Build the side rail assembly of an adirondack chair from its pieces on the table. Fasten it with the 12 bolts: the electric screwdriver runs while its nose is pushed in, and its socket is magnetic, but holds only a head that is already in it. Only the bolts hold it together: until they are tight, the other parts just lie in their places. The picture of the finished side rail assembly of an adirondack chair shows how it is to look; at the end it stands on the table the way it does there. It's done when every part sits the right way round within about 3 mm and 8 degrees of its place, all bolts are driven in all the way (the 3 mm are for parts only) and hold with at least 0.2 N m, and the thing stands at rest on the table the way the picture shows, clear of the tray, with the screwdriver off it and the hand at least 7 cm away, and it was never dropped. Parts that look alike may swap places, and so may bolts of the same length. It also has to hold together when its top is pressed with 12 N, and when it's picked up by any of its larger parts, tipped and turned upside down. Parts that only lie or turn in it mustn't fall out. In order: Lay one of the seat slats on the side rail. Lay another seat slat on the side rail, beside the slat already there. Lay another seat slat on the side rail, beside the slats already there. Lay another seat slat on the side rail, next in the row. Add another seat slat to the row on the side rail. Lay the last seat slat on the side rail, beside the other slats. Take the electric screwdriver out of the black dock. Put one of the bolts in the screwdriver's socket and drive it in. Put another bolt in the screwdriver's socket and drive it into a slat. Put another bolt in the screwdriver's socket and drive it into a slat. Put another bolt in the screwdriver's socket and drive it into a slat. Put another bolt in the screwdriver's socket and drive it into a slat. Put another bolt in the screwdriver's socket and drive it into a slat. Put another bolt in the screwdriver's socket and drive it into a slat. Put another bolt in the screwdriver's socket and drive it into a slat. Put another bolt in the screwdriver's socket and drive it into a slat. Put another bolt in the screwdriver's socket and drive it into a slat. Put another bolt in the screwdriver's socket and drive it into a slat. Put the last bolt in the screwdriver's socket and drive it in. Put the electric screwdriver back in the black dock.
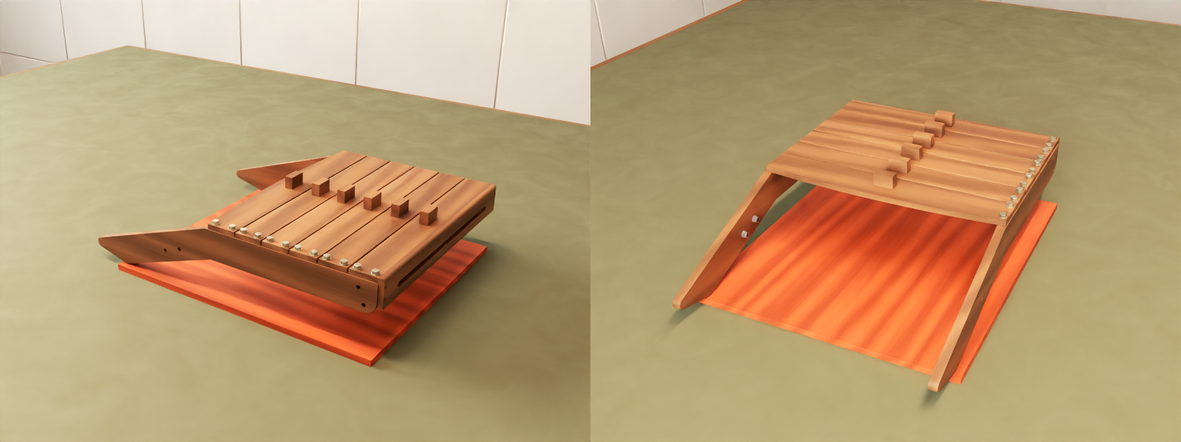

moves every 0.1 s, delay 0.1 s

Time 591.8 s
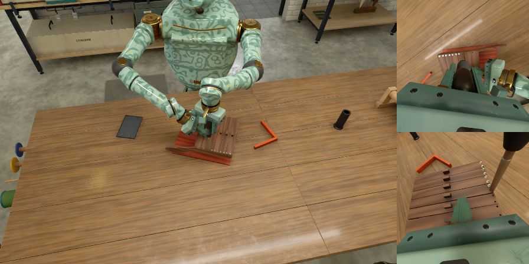C550 R510747448573565480476497403000e413690499 L510715432501600501417500556034e555681482

L500503501
L500507501
L500510500
L500510500
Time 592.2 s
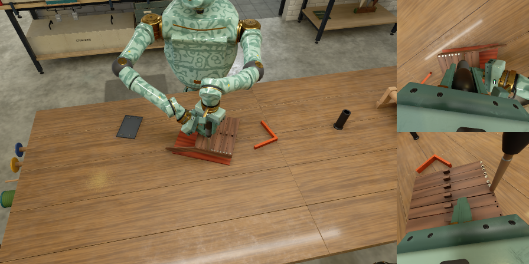C550 R510747448573565480476497403000e413690499 L510716432501600500417501556034e555682482

L500509500
L500507500
R500500499500500500500
L500506500
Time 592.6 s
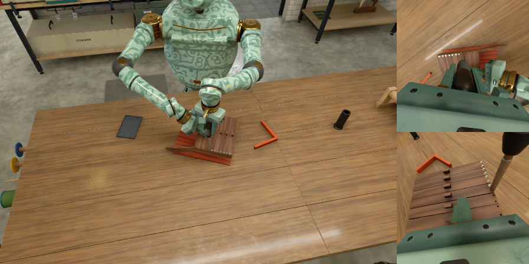C550 R510747448573565480476497403000e413690499 L510717432501600500417501556034e555682482

hold
hold
hold
hold
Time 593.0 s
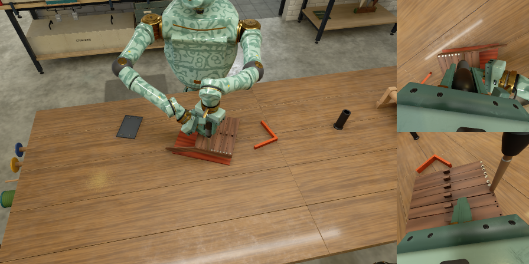C550 R510747448573565480476497403000e413690499 L510717432501600500417501556034e555682482

hold
hold
hold
L500506500
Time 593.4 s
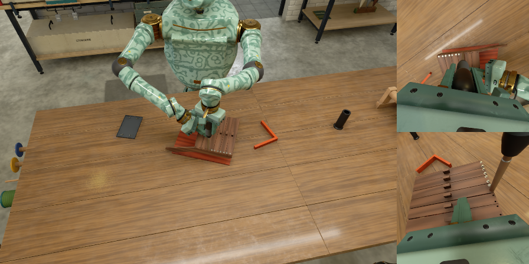C550 R510747448573565480476497403000e413690499 L510717432501600500417501556034e555682482

hold
hold
hold
hold
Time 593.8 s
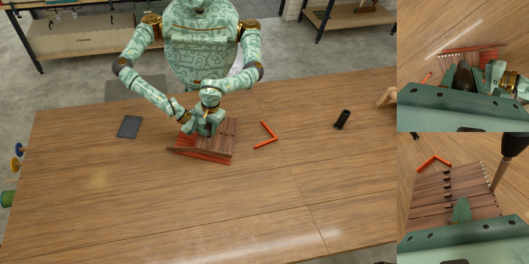C550 R510747448573565480476497403000e413690499 L510717432501600500417501556034e555682482

hold
L500506500
hold
hold
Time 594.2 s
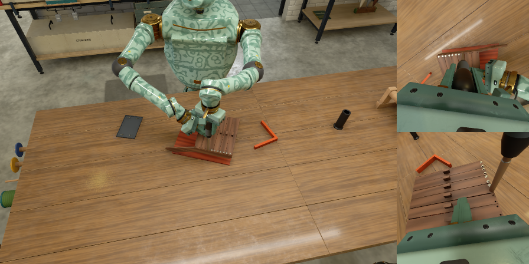C550 R510747448573565480476497403000e413690499 L510717432501600500417500556034e555682482

hold
L500506500
hold
hold
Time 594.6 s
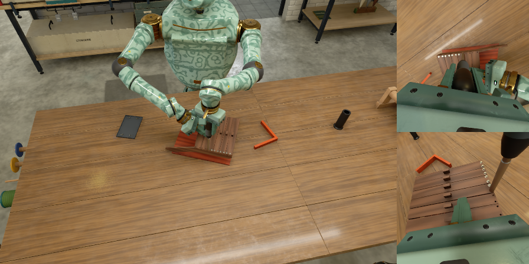C550 R510747448573565480476497403000e413690499 L510717432501600500417500556034e555682482

hold
hold
hold
hold
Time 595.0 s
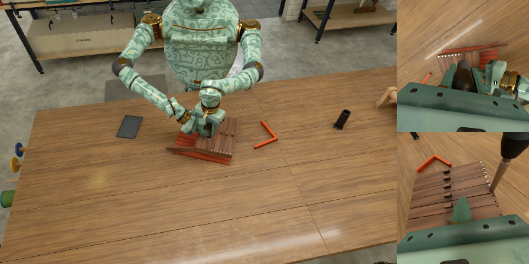C550 R510747448573565480476497403000e413690499 L510718432501600501417500556034e555682482

hold
hold
hold
hold
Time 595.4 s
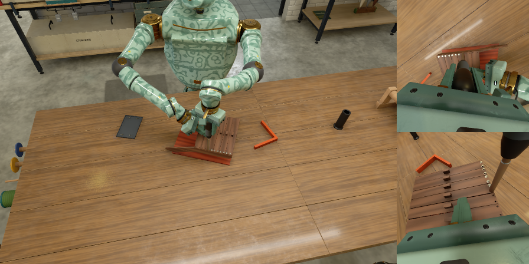C550 R510747448573565480476497403000e413690499 L510718432501600501417500556034e555682482

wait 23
L500504501
L500501501
L500497501
L500495500
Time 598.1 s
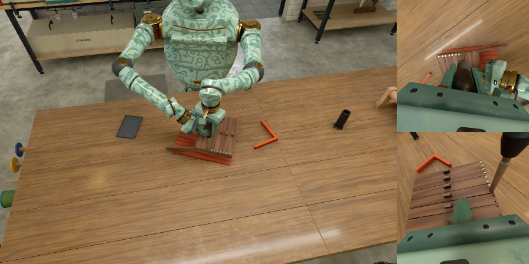C550 R510747448573565480476497403000e413690499 L510717432501600500417500556034e556682482

L500493500500501500500
L500490501
R498496503 L500486501
R495486504 L500485501
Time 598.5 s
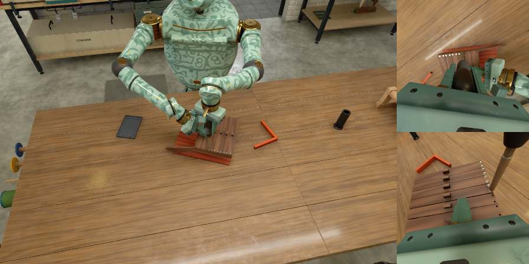C550 R510747448573565480476497403000e413690499 L510714432501600500417500556034e555680482

R486478504 L500484501
R473478506499499501500 L500483501
R463483507 L500486501
R457492508499498502500
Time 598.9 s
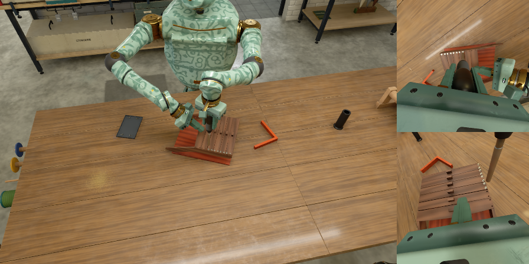C550 R502738450573566480477496403000e406684502 L510707432501600500417500556034e554676483

R454499509499498503500 L500498501
R452501508499498504500
R451501508500498506500
R451501509501498507500e476490521
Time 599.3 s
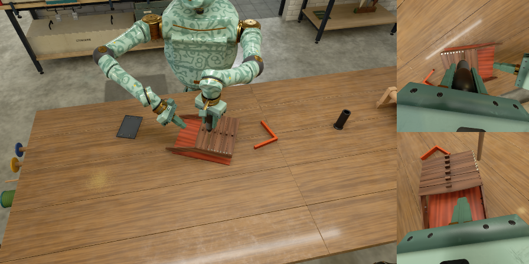C550 R481738453570569480479493402000e392683511 L510707432501600500417500556034e554675483

R451502510501498507500
R451503509501499508500
R450503508502499510500
R449502507503499512500
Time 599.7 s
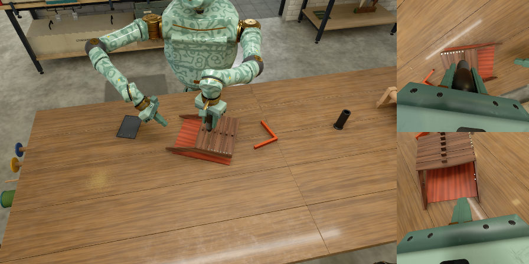C550 R459739457561577482481492402000e381679521 L510707432501600500417500556034e554675483

R449502508503499513500
R449504510503498514500e491486514
R448508510503498516500
R448513509504499518500
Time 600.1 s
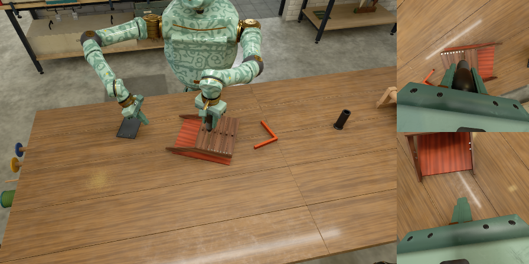C550 R439740460548587486484492402000e376674528 L510707432501600500417500556034e554675483

R450519508505499519508
R453524507505499520500
R457527507505499521506
R463525507504499519500
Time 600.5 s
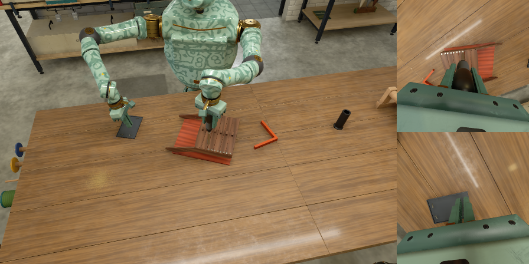C550 R415750464519598493488495401009e375671530 L510707432501600500417500556034e554675483

R471521505503499515500e504504494
R480514503503499511500
R488508502501500507500
hold
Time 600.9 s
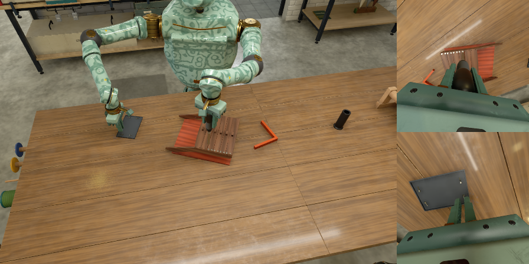C550 R403758465500600498490498401009e377672528 L510707432501600500417500556034e554674483

R499500501500500501500
hold
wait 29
R500502501
R500509501
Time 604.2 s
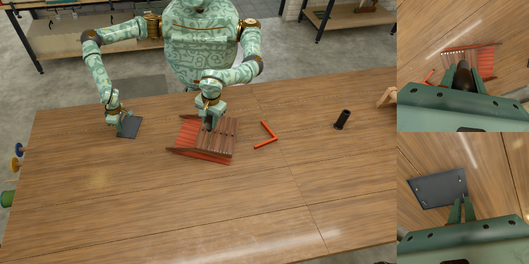C550 R403758466498600498490498401009e377672527 L510707432501600500417500556034e554675483

R500514500
R500515500
R500513500
R500509501
